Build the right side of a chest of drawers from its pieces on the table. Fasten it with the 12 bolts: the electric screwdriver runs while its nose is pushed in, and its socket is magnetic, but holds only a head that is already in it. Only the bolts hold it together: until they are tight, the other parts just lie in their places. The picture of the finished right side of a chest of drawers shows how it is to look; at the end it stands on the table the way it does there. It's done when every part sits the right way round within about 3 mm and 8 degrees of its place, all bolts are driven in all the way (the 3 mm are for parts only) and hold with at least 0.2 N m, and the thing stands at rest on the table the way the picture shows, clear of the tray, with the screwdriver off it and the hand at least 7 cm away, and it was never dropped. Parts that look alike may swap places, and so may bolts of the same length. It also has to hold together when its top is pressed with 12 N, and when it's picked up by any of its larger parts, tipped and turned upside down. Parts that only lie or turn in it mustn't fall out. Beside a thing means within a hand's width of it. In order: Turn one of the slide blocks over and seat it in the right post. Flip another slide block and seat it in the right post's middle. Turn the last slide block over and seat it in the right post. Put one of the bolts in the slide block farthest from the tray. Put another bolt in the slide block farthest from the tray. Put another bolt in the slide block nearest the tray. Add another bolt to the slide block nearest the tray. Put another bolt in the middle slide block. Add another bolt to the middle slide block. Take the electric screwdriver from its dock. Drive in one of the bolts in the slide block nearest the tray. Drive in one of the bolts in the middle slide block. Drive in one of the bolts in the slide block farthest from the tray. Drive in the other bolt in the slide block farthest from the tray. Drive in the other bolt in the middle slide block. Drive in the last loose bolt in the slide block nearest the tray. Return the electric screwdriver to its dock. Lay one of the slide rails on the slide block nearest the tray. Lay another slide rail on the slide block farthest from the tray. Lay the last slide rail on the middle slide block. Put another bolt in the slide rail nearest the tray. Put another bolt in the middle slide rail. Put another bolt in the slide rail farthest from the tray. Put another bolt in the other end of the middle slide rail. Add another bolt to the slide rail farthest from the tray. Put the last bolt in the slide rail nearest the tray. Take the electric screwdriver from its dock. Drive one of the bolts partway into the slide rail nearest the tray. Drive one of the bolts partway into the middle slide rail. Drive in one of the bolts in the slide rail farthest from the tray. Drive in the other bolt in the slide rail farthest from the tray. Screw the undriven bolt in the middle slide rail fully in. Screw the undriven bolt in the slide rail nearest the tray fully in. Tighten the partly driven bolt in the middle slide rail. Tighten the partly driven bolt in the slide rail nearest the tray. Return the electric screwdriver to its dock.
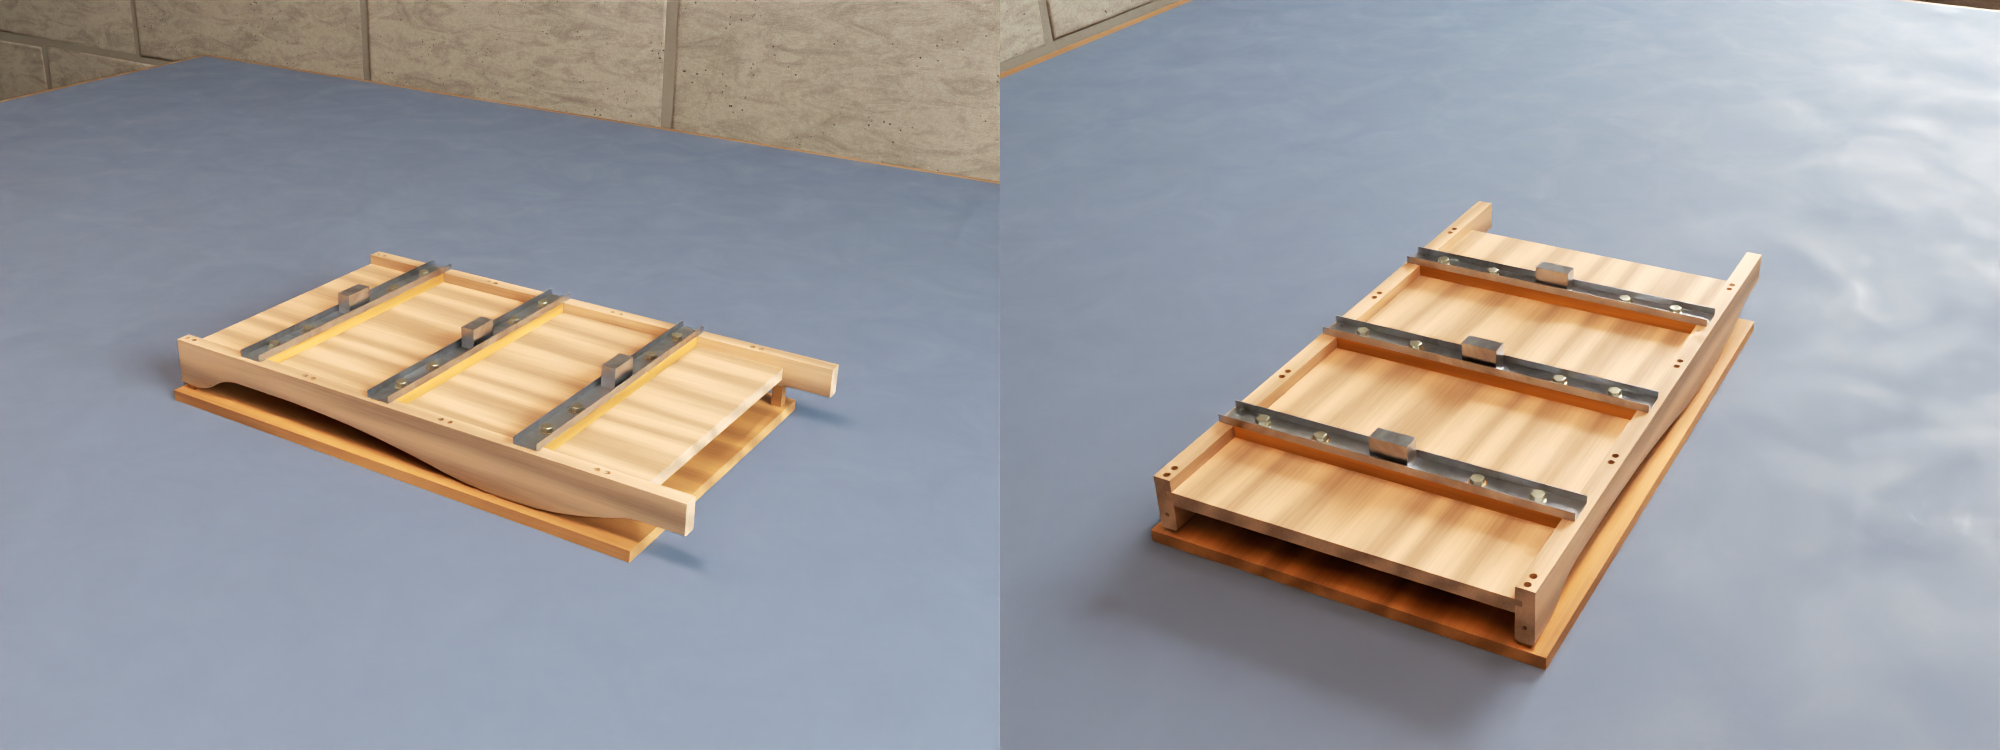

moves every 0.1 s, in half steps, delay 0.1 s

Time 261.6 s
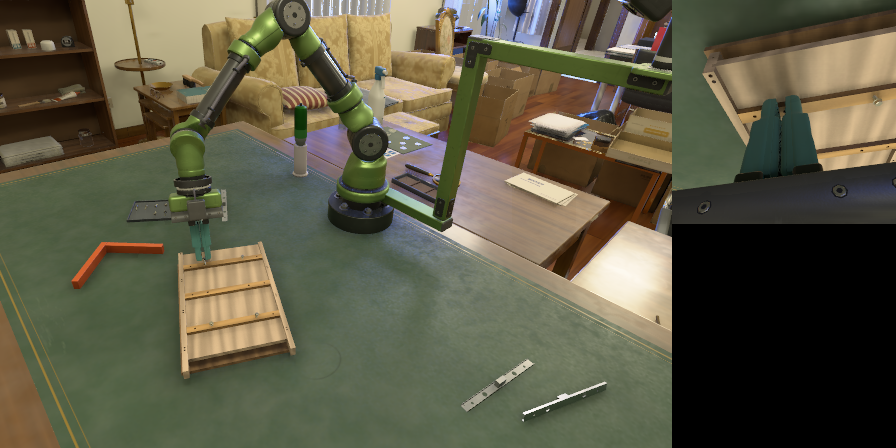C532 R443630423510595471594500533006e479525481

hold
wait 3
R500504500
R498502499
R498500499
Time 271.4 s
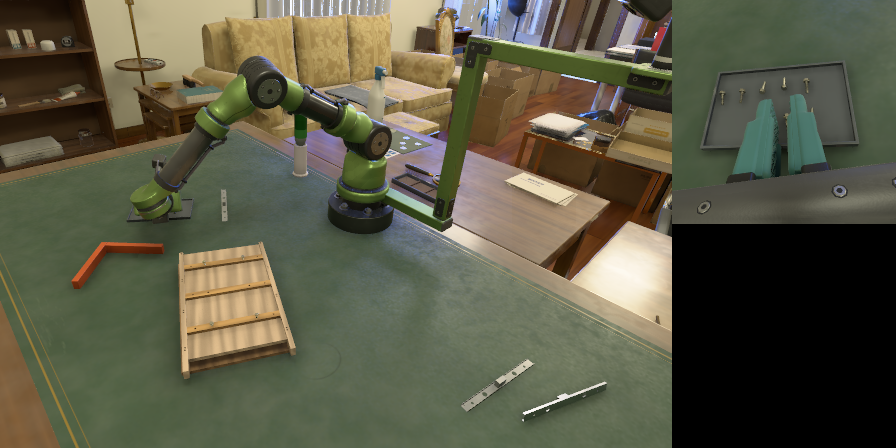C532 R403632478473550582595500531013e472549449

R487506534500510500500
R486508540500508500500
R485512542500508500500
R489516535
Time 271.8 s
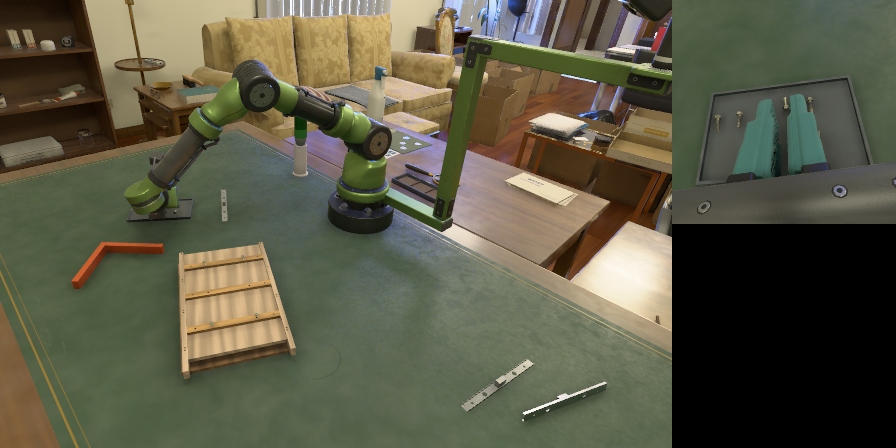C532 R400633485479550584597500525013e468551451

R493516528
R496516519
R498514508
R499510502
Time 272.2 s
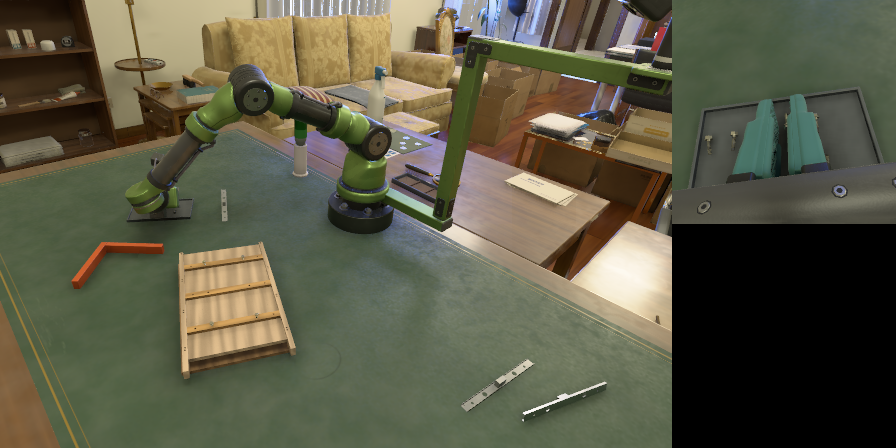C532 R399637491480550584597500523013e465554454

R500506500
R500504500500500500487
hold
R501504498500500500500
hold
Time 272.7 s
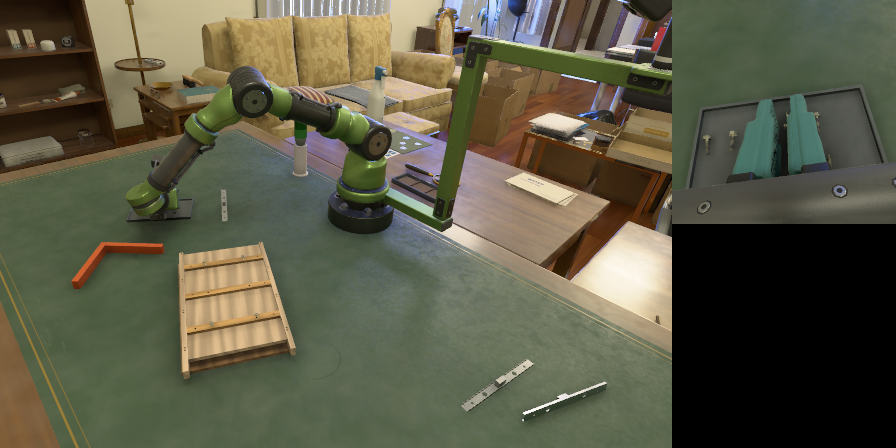C532 R399638491480550584597500523013e465555453

hold
hold
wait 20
R503500499
R504494498
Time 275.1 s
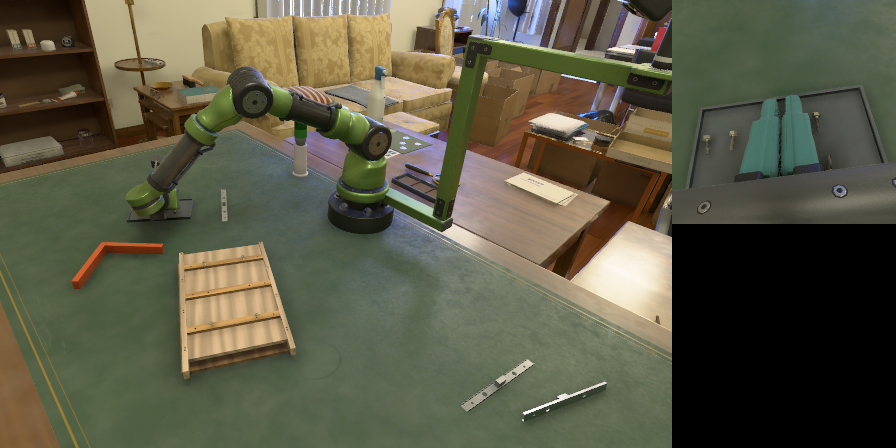C532 R399638491480550584597500523006e465555453

R510480487496500500500
R521462473490500497500
R535454456482498494500
R549454441474498494500
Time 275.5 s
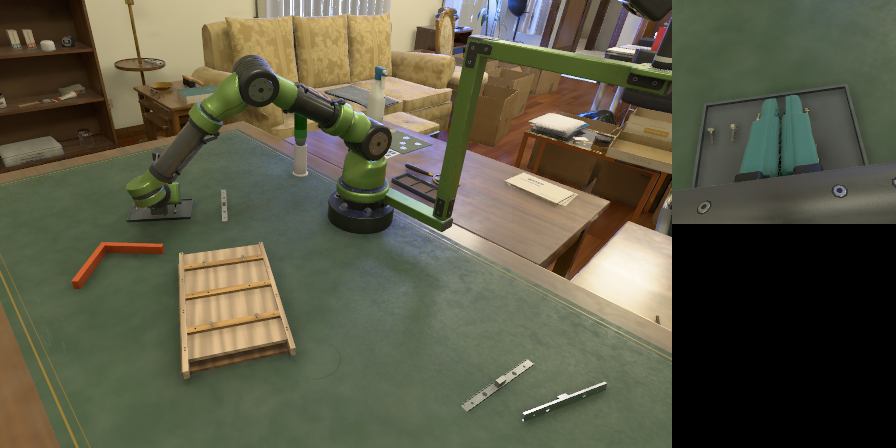C532 R402632487480555581597500524006e468549454

R559460430467498492500
R563466428464498490500
R564472426462498489500
R565478425463498488500
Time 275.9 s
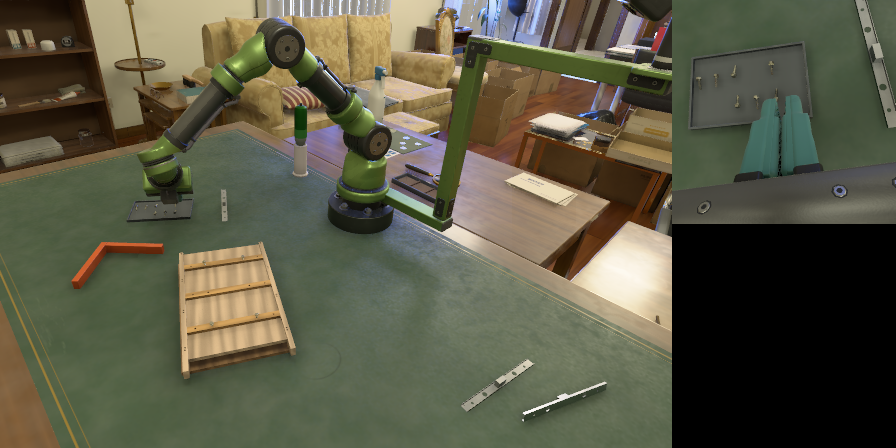C532 R415623472482574565596501526006e479533459

R565482425463498488500
R565484425462500489500
R564486422462500489500
R564490422463498488500
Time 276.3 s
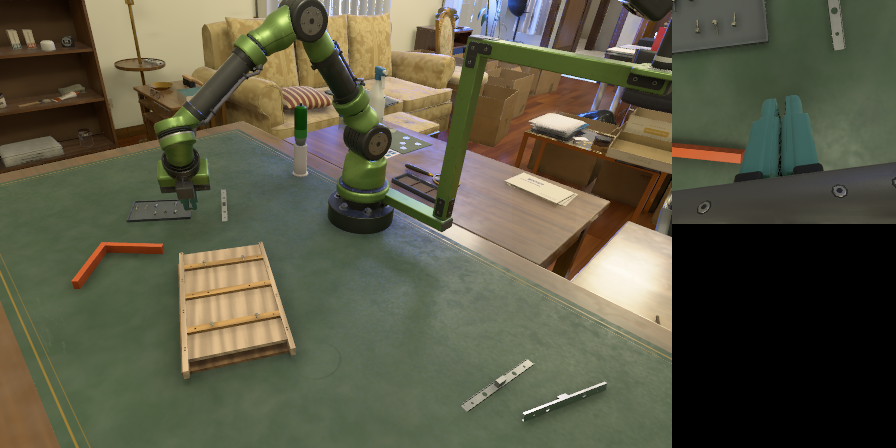C532 R429619455488590541596501527006e488523466

R564494422463496488500
R564498422463498488500
R566500423463498488500
R566502423463498488500
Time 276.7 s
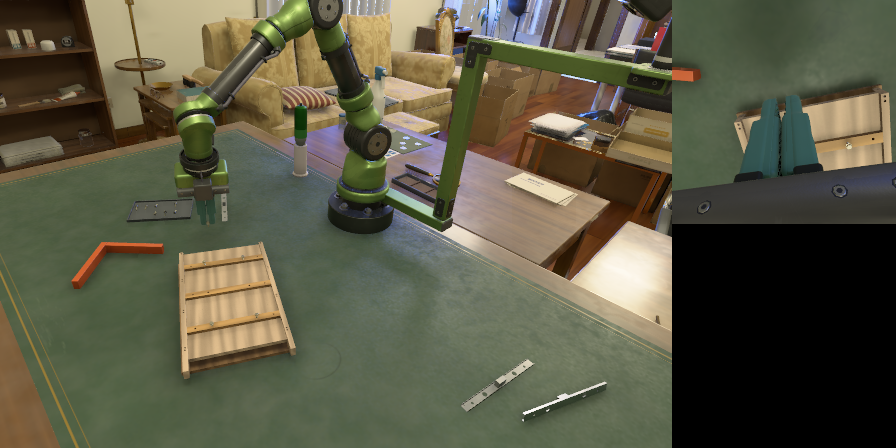C532 R442618440494598518596500529006e494518471

R564504422463498488500
R564508422463496488500
R562512423465496489500
R560518426468498491500
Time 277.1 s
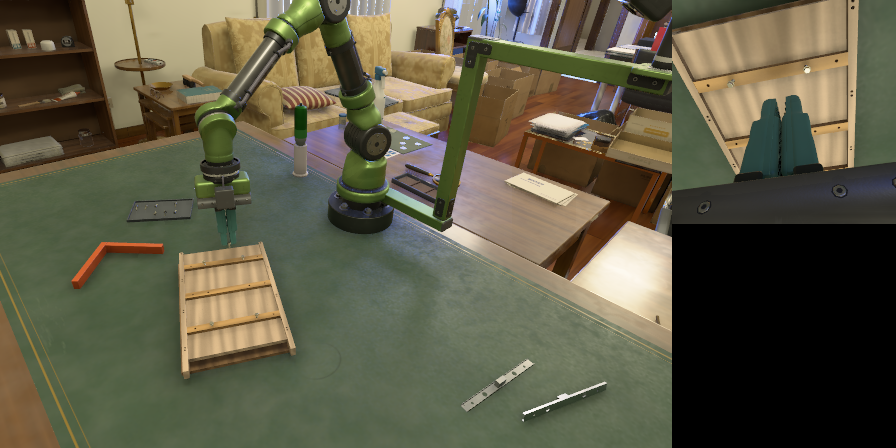C532 R456619423503599490595500532006e498516474

R548518442476500493500
R532514461485500494500
R517508480
R507504492
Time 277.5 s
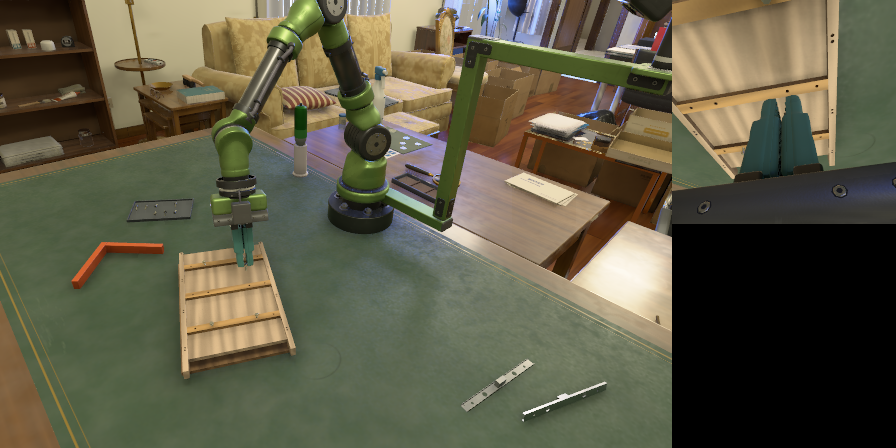C532 R467623409510596472595500532006e496517473

hold
hold
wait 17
R500504500
R502514501
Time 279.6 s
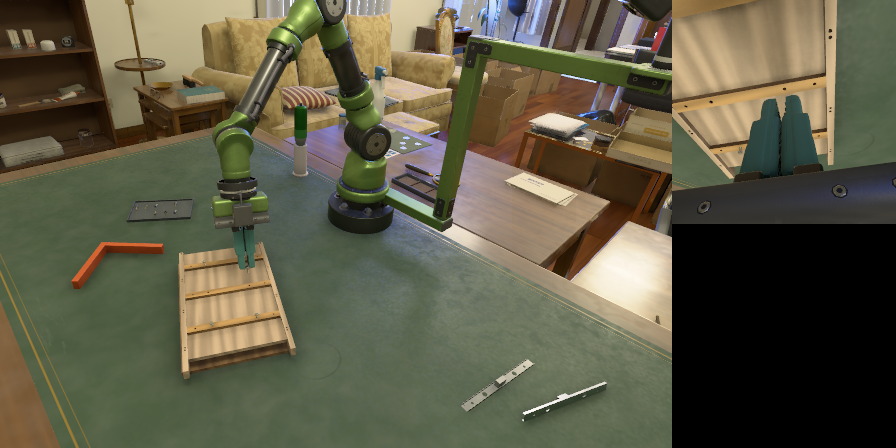C532 R468623409510596472595500532006e496517473

R502524501
R502530501
R500526500
R500516500
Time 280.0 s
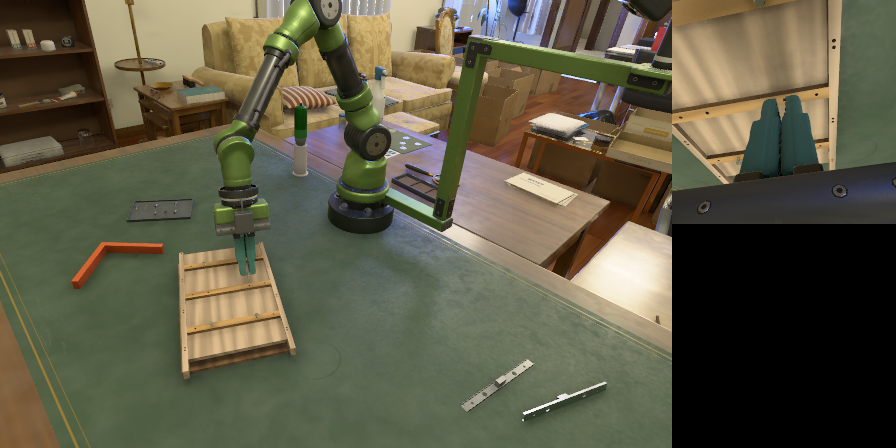C532 R468628409510596472595500533006e493519472

R500508500
R501506498
R501504498
R500502500
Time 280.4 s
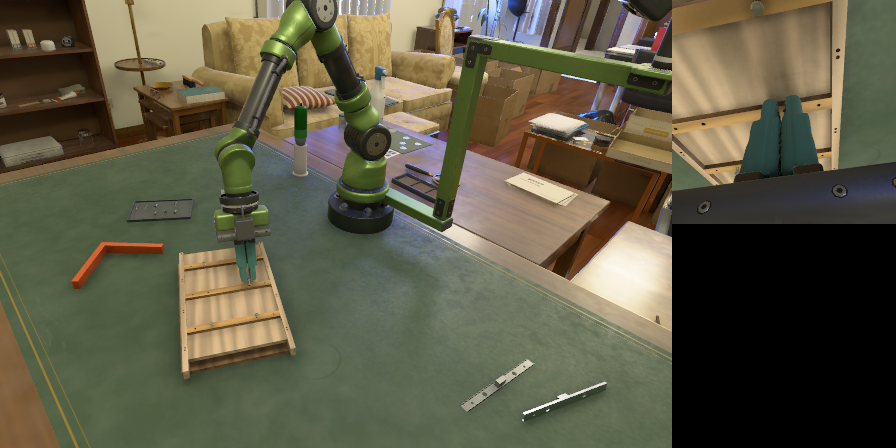C532 R468630409510596472595500532006e492520471

R501502503
hold
R497500501
hold
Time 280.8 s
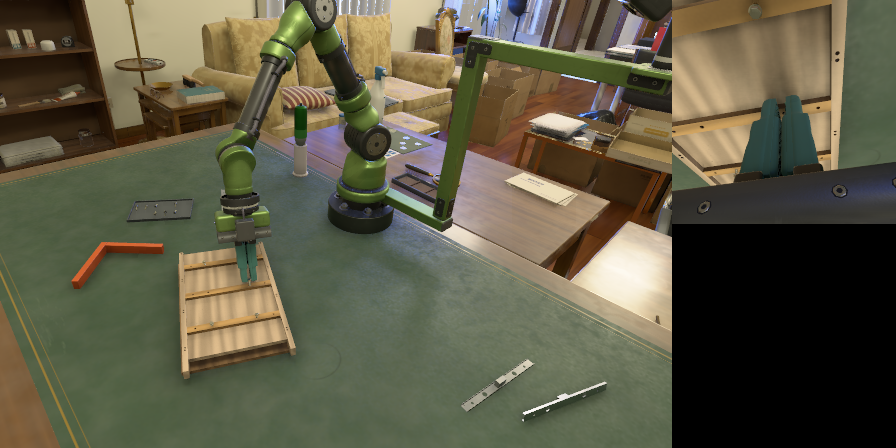C532 R468631409510596472595500532006e492520471

R498502499
R501502498
R503500499
R503500502
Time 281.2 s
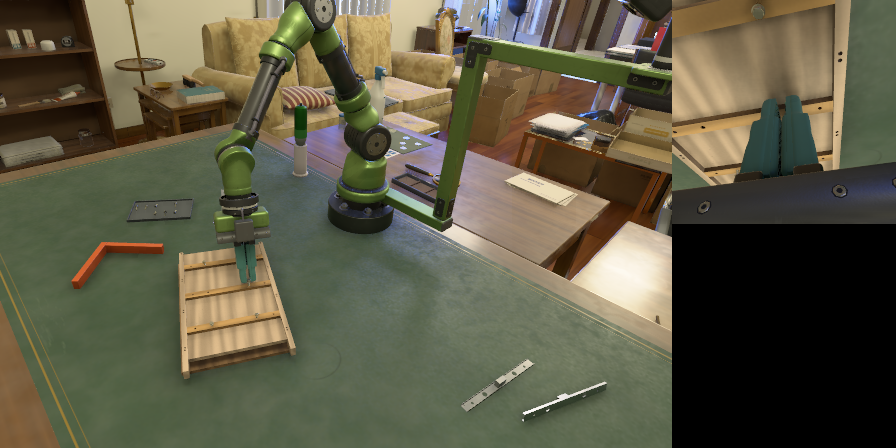C532 R468631409510596472595500532006e491520470

hold
R501502503
hold
hold
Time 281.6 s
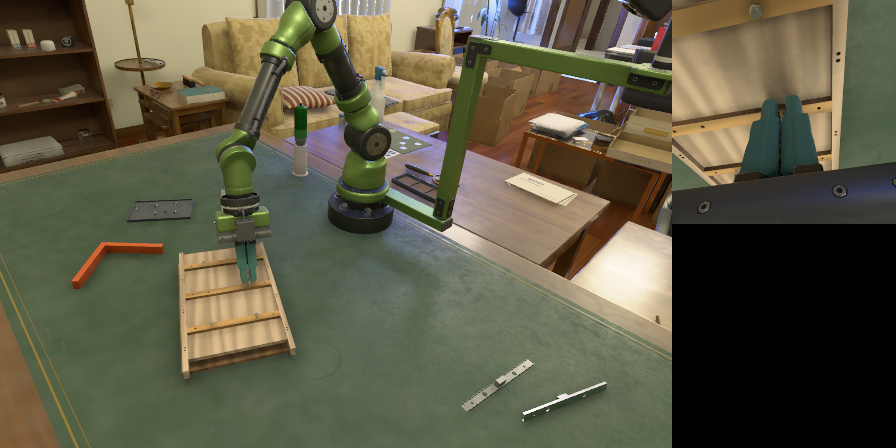C532 R468631409509596472595500532006e492520471

hold
R500502500500498500500
hold
hold
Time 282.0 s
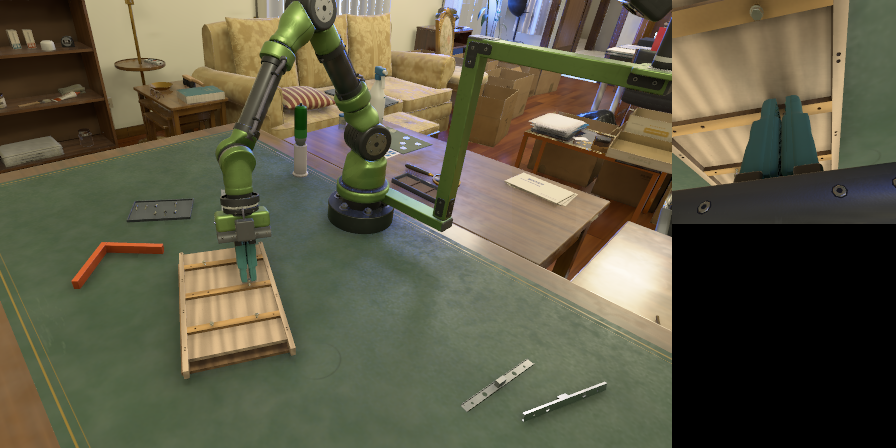C532 R468631409510595472594500533006e491520471

hold
hold
hold
hold
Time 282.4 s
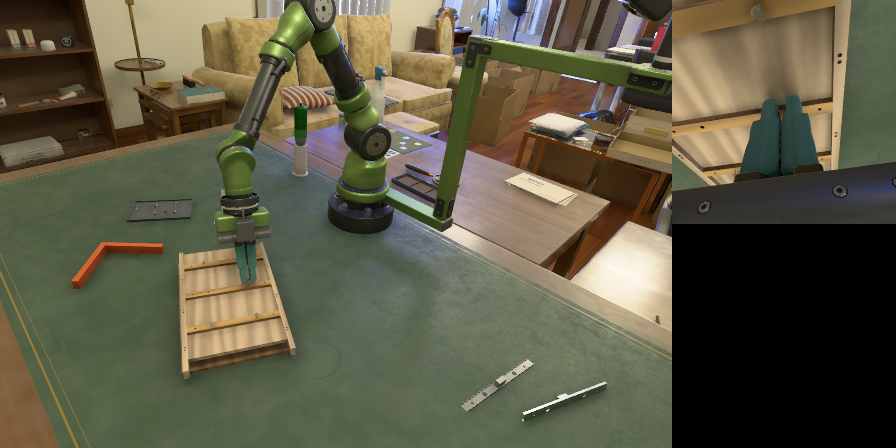C532 R468631409510595472594500533006e491520471

hold
R500498500
R498498499
R499500497
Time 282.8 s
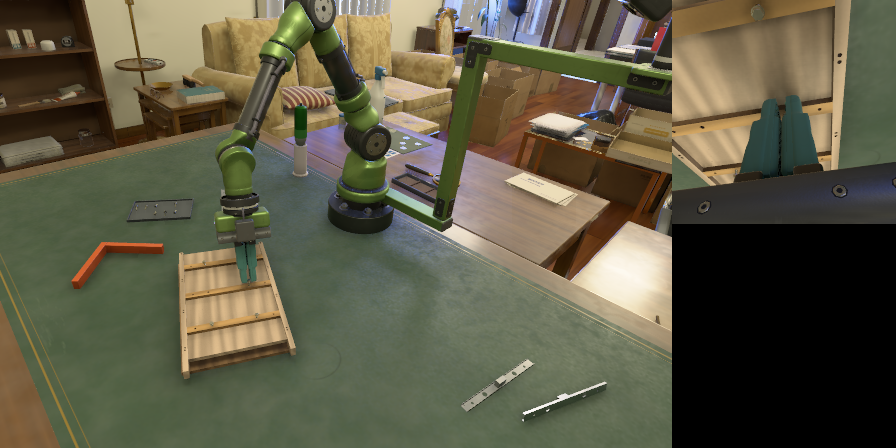C532 R468631409510595472594500533006e491520471

hold
hold
R498500499
R497500501
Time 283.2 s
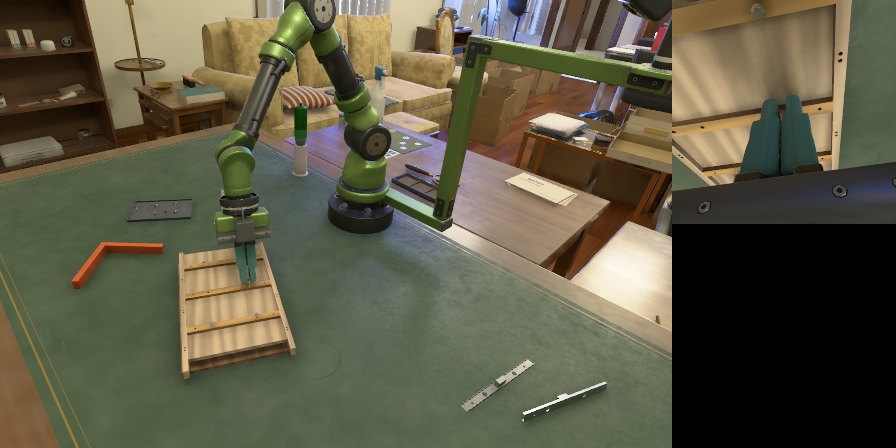C532 R468631409510595472594500533006e491520470

R499500502
R501500503
hold
R502500501
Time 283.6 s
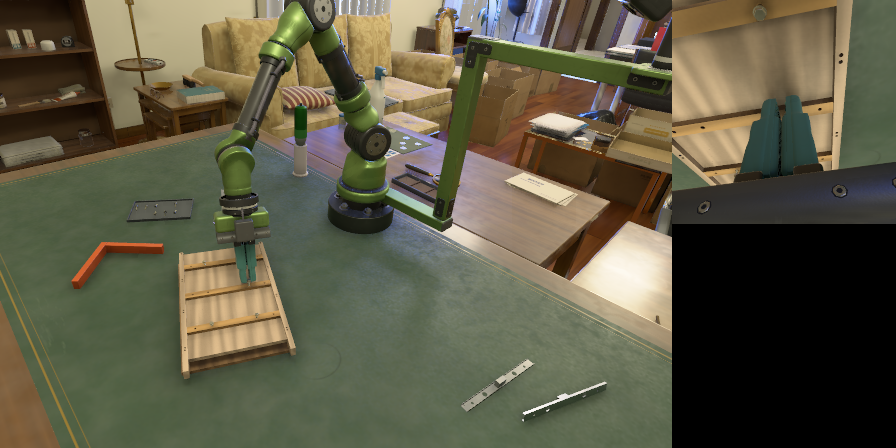C532 R468631409510595472594500533006e491520471

hold
R503502499
hold
hold
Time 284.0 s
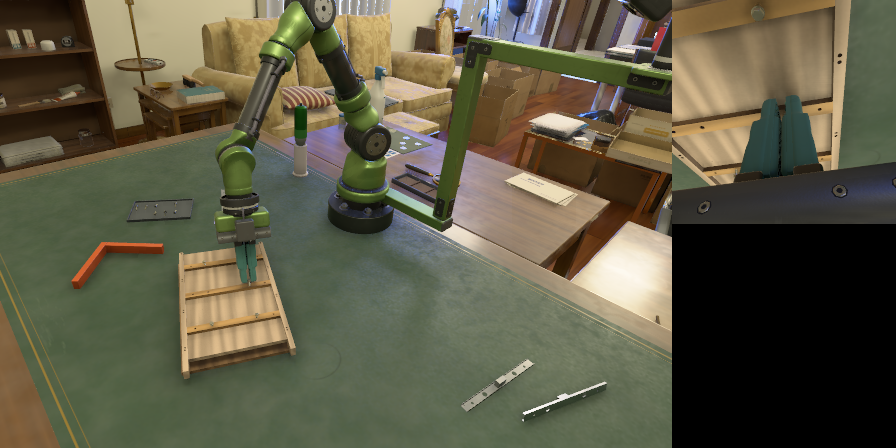C532 R468631409510595472594500533006e491520471

R501500498
hold
R500502500
hold
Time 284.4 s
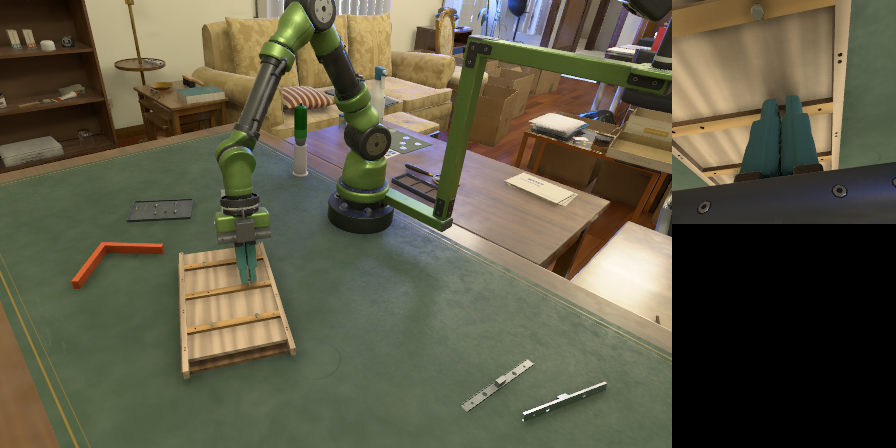C532 R468631409510596472594500533006e491520470

R501502503
hold
hold
hold
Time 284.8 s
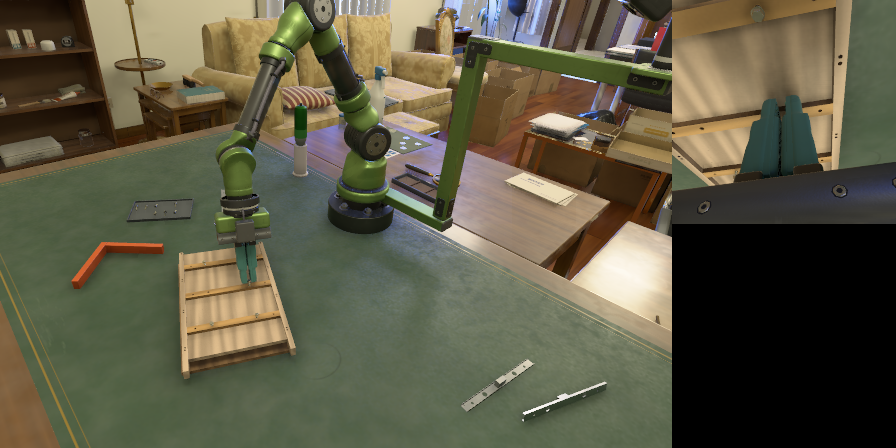C532 R468631409510595471594500533006e491520471

hold
hold
hold
hold
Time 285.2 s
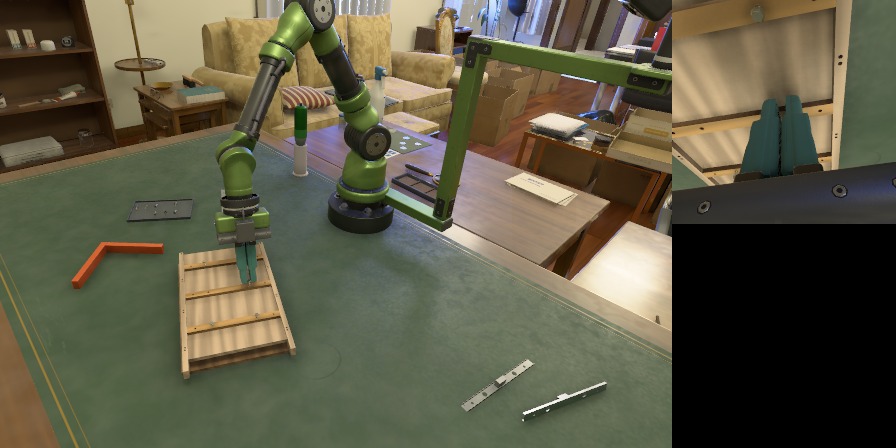C532 R468631409510595471594500533006e491520471

hold
hold
hold
hold
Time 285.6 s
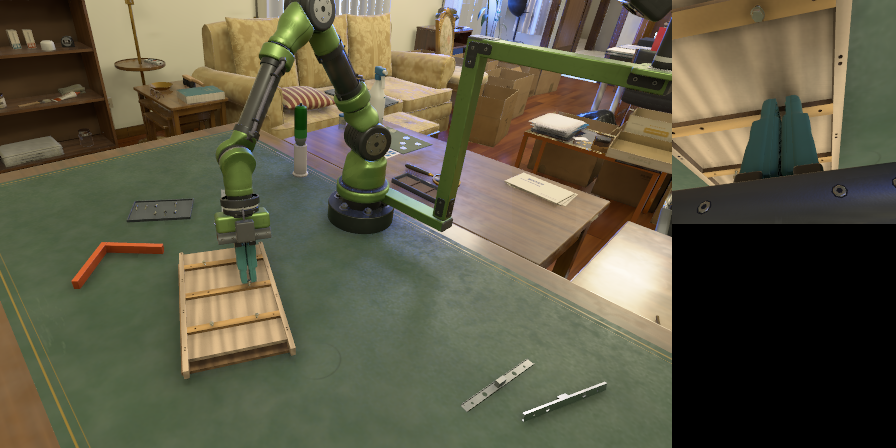C532 R468631409510595471594500533006e491520471

hold
hold
hold
R500500500
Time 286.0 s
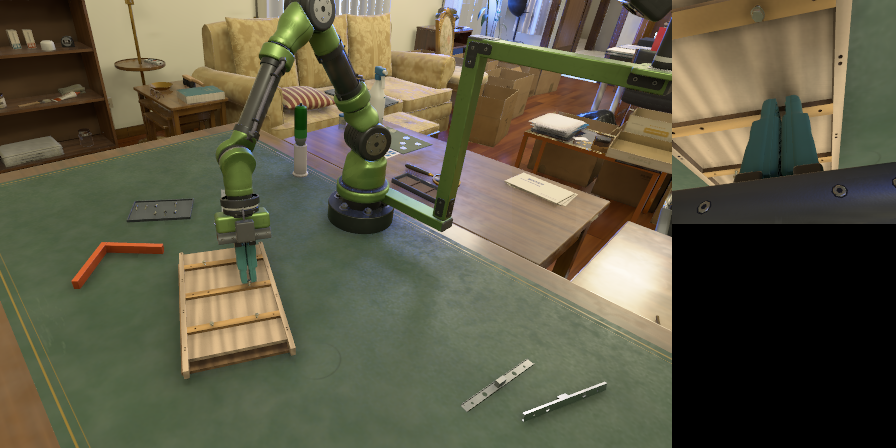C532 R468631409510595471594500533006e491520471

hold
R498500499500500500514
R498500499500500500504
R500498500
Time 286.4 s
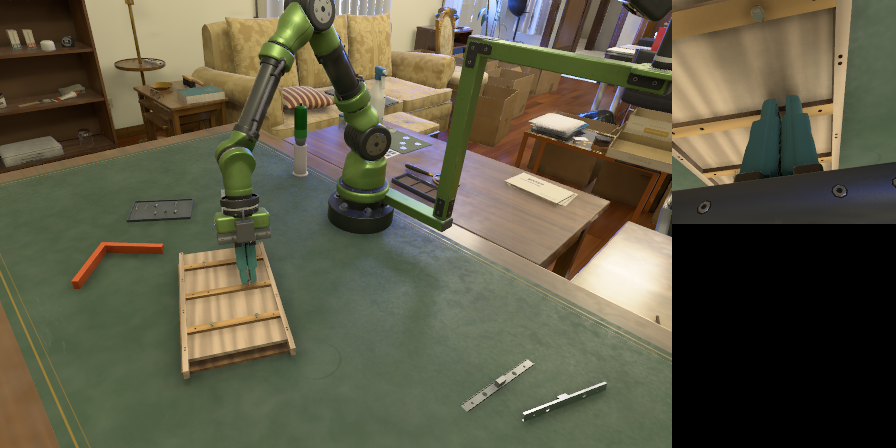C532 R468631409510595472594500533006e491520470

R500494500
R495484504502502501500
R486474512506502501500
R471474529516502505500
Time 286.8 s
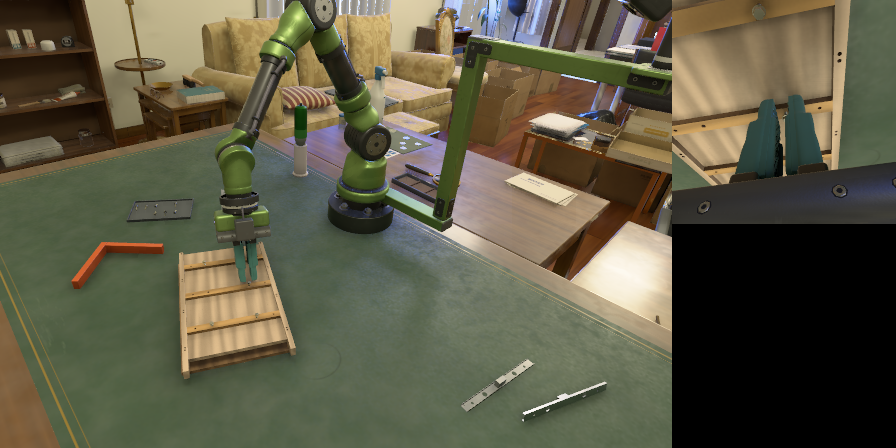C532 R467630410509596472595500533010e492520471

R453478549527502509500
R437484563537506512503
R430490572545508515500
R427496578549508515500
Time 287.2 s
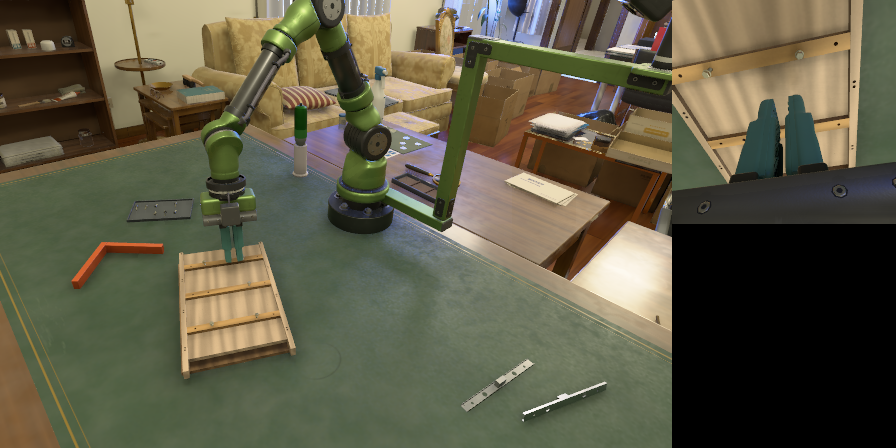C532 R458625419503599490595500530010e495518470

R425500577550506513500
R425504577550506513500
R427508578550508513500
R428510576551506512500
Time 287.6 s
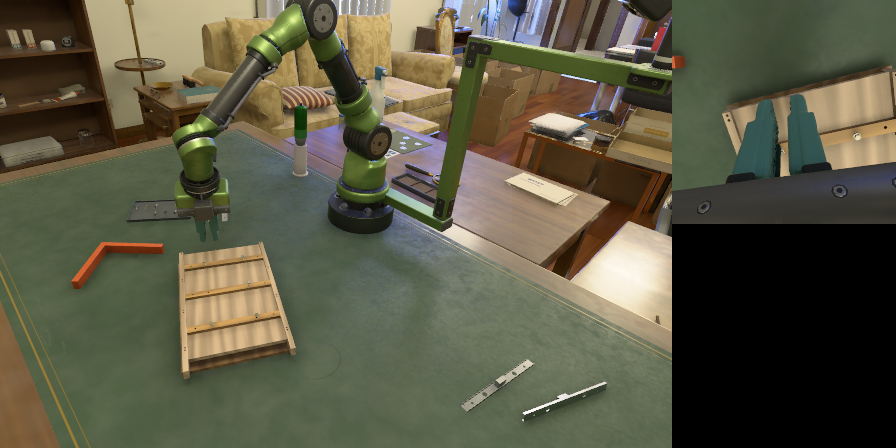C532 R441624436493596527597500525013e491523463

R428512576551506512500
R429514574551506512500
R430516572549506510500
R432518569548506509500
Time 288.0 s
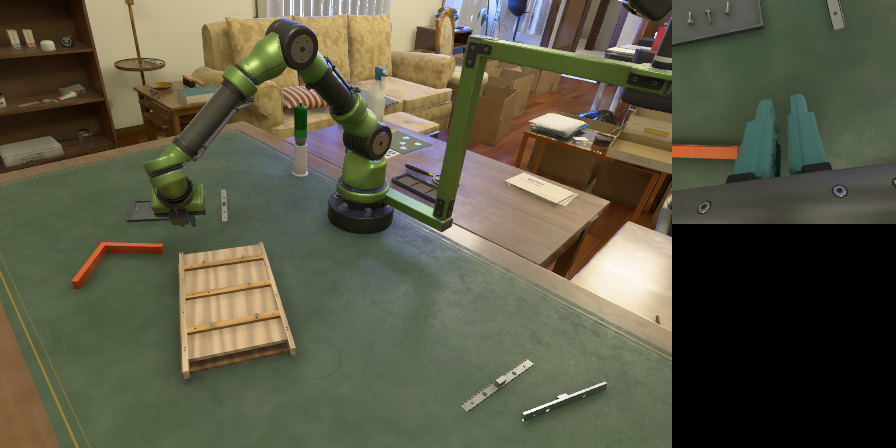C532 R426627453488578562598500519013e483534452

R439518564544506507500
R451518552534504506500e464568479
R466514534520502505500
R481510517511500502500
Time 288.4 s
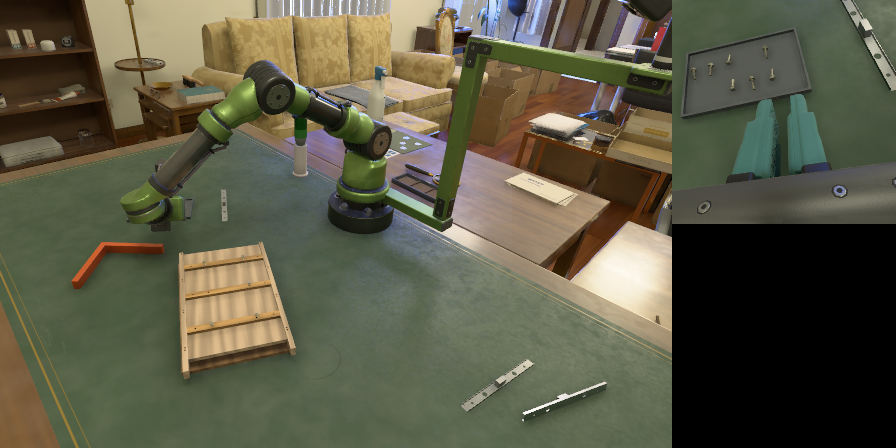C532 R412631466488554583599500515013e474551444

R493504505
hold
R500500500
hold
